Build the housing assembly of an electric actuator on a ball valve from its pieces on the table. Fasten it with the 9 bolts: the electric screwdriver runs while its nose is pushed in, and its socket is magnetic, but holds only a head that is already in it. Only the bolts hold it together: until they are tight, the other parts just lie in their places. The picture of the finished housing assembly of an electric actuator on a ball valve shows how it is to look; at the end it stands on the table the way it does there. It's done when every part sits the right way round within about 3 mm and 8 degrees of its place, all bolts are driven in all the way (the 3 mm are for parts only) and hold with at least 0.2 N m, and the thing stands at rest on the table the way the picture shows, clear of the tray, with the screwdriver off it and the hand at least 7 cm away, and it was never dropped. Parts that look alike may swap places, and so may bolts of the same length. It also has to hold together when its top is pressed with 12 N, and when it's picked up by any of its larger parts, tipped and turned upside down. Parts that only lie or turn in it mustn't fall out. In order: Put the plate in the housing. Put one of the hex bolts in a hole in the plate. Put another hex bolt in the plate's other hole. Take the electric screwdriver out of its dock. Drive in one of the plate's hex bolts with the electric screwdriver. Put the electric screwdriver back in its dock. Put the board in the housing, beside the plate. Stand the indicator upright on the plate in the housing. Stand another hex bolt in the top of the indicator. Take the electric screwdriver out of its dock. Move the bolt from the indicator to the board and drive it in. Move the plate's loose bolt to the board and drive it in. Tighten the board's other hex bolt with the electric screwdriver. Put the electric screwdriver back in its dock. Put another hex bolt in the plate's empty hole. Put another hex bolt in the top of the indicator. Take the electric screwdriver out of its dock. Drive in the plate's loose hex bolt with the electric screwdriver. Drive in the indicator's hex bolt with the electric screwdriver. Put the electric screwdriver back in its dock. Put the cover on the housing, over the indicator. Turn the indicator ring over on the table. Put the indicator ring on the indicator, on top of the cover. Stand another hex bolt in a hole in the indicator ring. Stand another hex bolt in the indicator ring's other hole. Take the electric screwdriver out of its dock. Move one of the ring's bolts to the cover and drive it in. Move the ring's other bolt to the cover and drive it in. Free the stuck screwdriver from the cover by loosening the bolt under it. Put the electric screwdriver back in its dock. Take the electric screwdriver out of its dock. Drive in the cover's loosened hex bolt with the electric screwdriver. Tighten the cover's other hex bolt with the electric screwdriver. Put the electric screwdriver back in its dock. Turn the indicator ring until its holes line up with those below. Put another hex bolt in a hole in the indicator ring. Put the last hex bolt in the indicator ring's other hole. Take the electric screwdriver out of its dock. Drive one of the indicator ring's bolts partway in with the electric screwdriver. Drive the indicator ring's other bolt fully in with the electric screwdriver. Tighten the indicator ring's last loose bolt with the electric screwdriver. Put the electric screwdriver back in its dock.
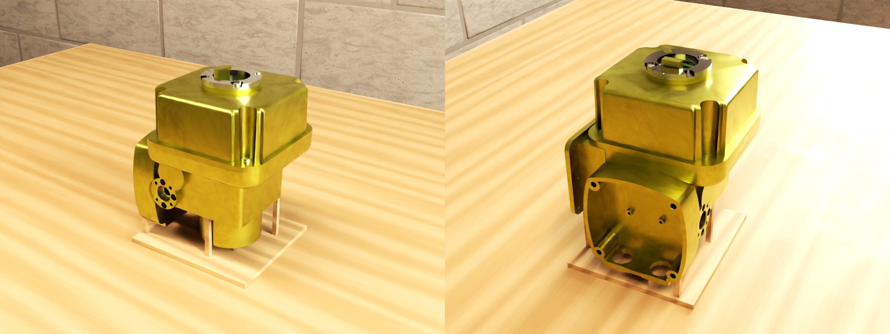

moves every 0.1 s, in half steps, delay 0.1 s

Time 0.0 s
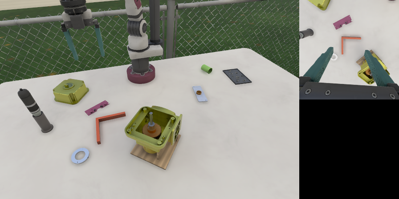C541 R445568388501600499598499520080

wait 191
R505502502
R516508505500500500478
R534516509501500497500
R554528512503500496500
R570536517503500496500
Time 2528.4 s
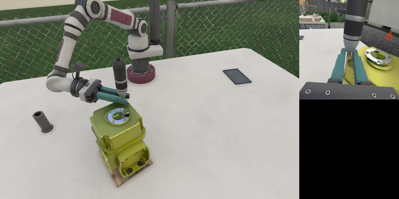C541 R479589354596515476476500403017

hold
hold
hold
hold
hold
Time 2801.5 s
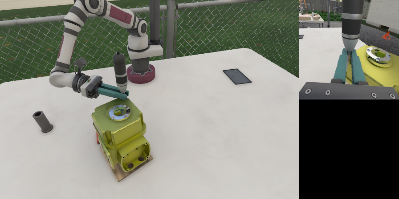C541 R479590360596516478478499402010

hold
R501500502
hold
hold
hold
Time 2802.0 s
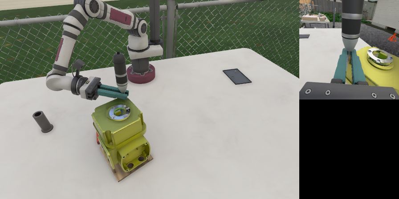C541 R479590360597515481481499402010

hold
hold
hold
hold
hold
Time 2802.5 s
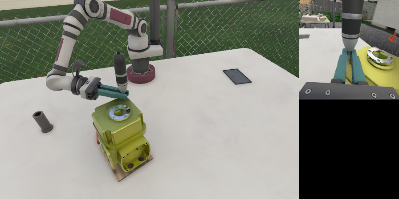C541 R479590360597515481481499402010

hold
hold
hold
hold
hold
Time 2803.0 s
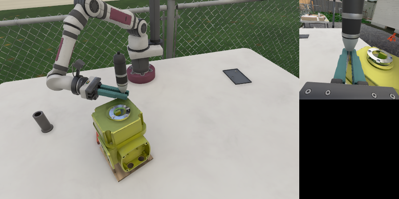C541 R479590360597515480480499402010

hold
hold
hold
hold
hold
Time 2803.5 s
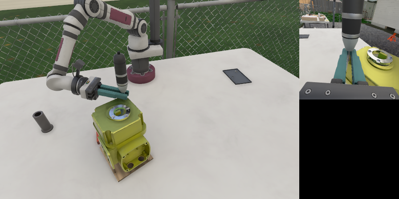C541 R479590360597515480480499402010

hold
hold
hold
hold
hold
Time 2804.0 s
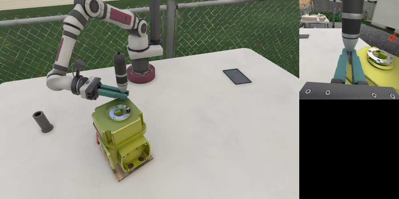C541 R479590360597515480480499402010

hold
hold
hold
hold
hold
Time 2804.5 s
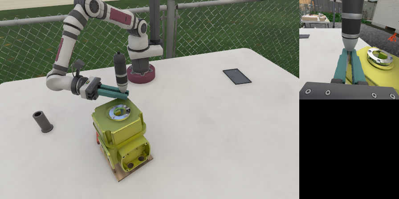C541 R479590360597515481481499402010

hold
hold
hold
hold
hold
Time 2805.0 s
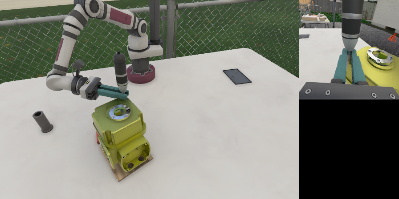C541 R479590360597515481481499402010

hold
hold
hold
hold
hold
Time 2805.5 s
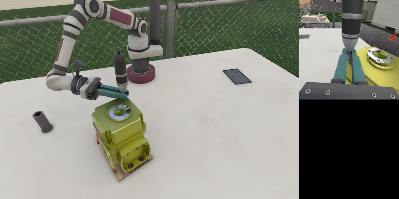C541 R479590360597515480480499402010

hold
hold
hold
hold
hold
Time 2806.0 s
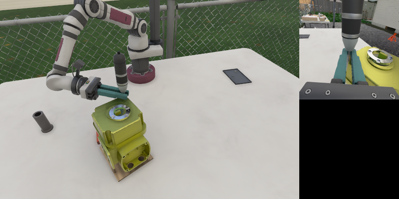C541 R479590360597515481480499402010

hold
hold
R500500500502500499514
R500500500502500499507
hold
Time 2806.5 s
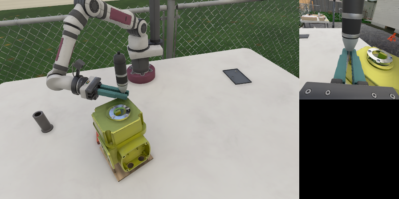C541 R479590360597515480480499402011

hold
hold
hold
hold
R499500498500512500500
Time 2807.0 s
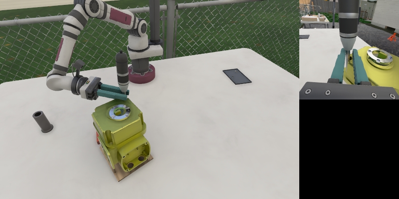C541 R479590360597515480480500402017

R500500496500526500500
R500498496500534500500
R500498496500536500500
R497500495500536500500
R497500495500536500500
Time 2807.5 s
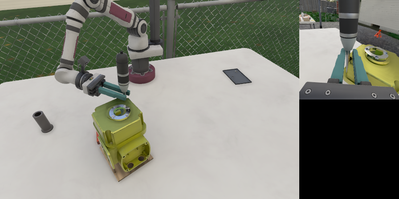C541 R479589359589515457456500410017

R497500495500536500500
R496500497502534499500
R496500497502534499500
R498500496500536500500
R497500495500536500500
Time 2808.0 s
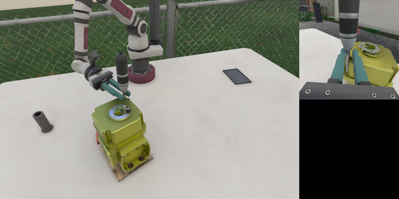C541 R477590358570515430429500429017

R495500496500534500500
R495498496500534500500
R495498496500536500500
R496500497500536500500
R495500498500536500500
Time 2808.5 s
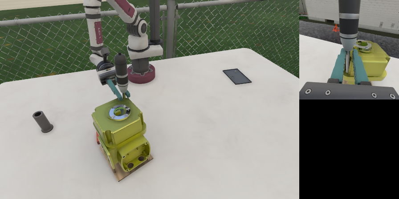C541 R476590357544515411410500456017

R495500498501524502500
R497500499
R499500498500502500500
R500500500499500498483
hold
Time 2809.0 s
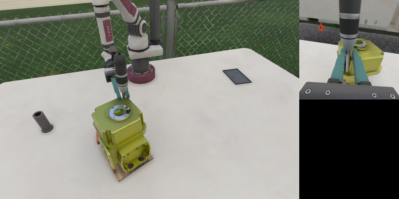C541 R476590357531515406405500469017

R499500498500500500500
hold
R497500499
hold
hold
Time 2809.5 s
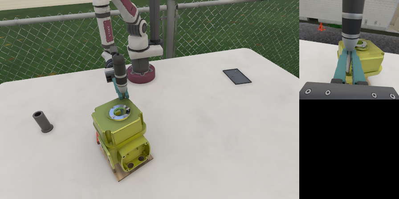C541 R476590357531515406405499469010

R499500498501490497500
R500498500501478497500
R500498500501472497500
R503498501501470497500
R501498502499470498500
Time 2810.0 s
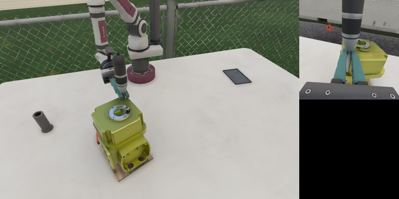C541 R477590357547516413412500452010

R500498500499472498500
R501498502501470497500
R501498502501468497500
R501498502499470498500
R501500502499472498500
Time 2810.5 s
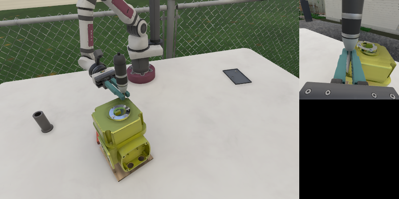C541 R478590358570515430430500429010

R501500502501470497500
R502500504502468499500
R500500504502470499500
R500500504502470499500
R501500502502470499500
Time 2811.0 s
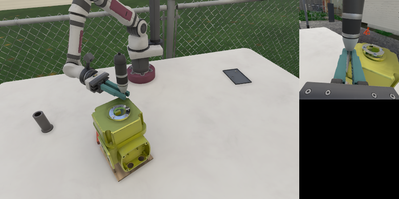C541 R478589359587515453452499412010

R502500504502470499500
R502500504502470499500
R502502504502470499500
R501502502501480497500
hold
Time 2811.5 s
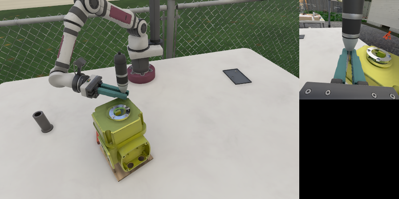C541 R478589360597516479479499402010

R502502499502500499500
hold
hold
hold
hold
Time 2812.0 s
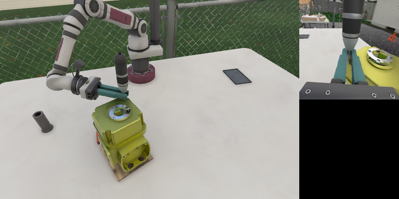C541 R479590360597515480480499402010

hold
R500500500
hold
hold
R500500500502500499514
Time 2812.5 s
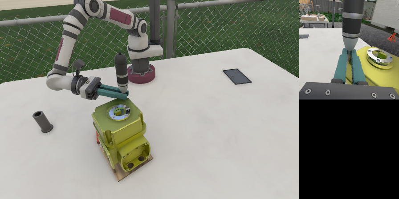C541 R479590360597515480480499402010

R500500500502500499507
hold
hold
R500500500502506499500
R501500497500520500500
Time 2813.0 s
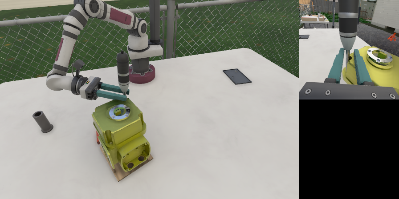C541 R479590360597515480480500402023

R500498496500530500500
R500498496500536500500
R498498496500536500500
R498500496500536500500
R497500495500534500500
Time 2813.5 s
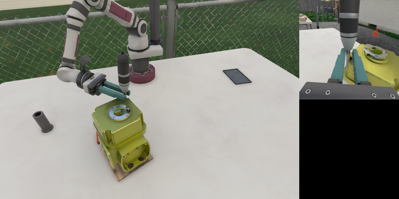C541 R478589359587515453453500412017

R498500496500534500500
R498498496500536500500
R498500496501536502500
R497500495501534502500
R497500495500534500500
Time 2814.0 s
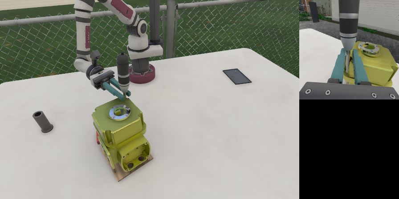C541 R478589358567515428427500432017

R498500496500536500500
R496500497500536500500
R496500497500536500500
R495500496500536500500
R496500497500530500500
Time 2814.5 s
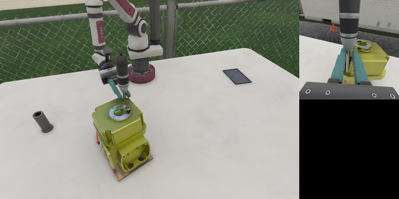C541 R477590357540515410409500459017

R497500499500516500500
hold
hold
R500500500500500500483
hold
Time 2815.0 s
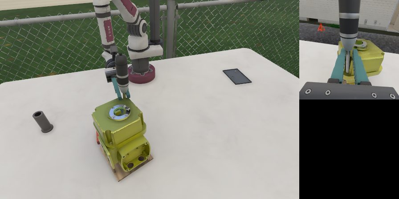C541 R476590357530515406405500469017

hold
hold
R499500498501500497500
hold
R499500498501496497500
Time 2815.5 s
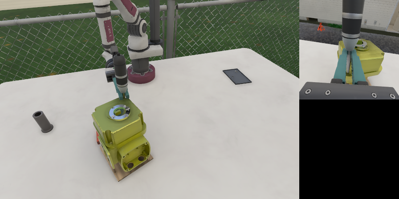C541 R476590357530515406405499469010

R502498499501484497500
R503498501501472497500
R501498502501468497500
R501498502501472497500
R503498501501472497500
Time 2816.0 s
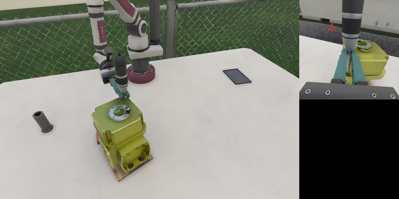C541 R477590357550515415414500450010

R503498501501470497500
R504498503501468497500
R502498504499470498500
R504498503501470497500
R503500501501472497500
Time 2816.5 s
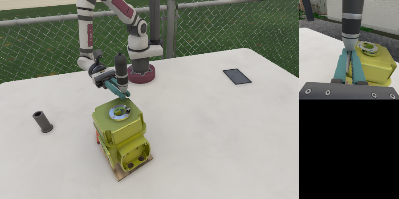C541 R478589358572515432431499427010

R503500501501472497500
R501500502502470499500
R502500504502468499500
R502500504502470499500
R502500504502470499500
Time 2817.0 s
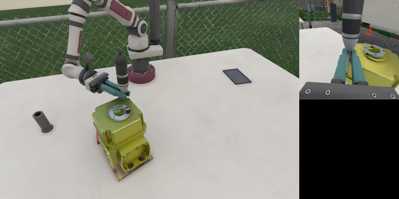C541 R479589359588515455455499411010

R502502504502470499500
R502500504502470499500
R504500503502474499500
R503500501502486499500
hold
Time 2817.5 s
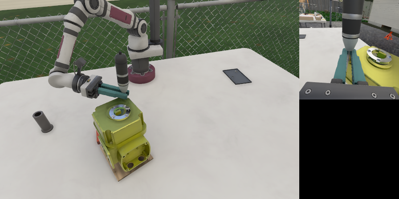C541 R479589360597516480479499402010

hold
hold
hold
R502500499504500498500
hold
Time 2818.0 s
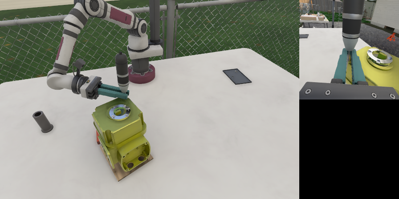C541 R479589360597516480480499402009

hold
hold
hold
R501500502502500499514
R501500502502500499507
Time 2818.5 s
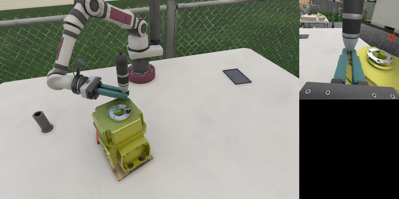C541 R479589360597515479479499402009

hold
hold
hold
hold
R499500498500506500500
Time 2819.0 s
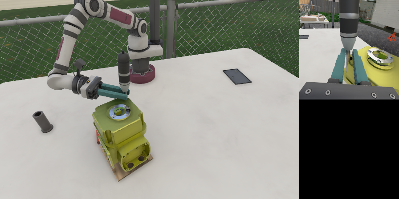C541 R479589360597515480479500402016

R500500496500520500500
R500500496500530500500
R500500496500534500500
R498500496500534500500
R498500496500534500500
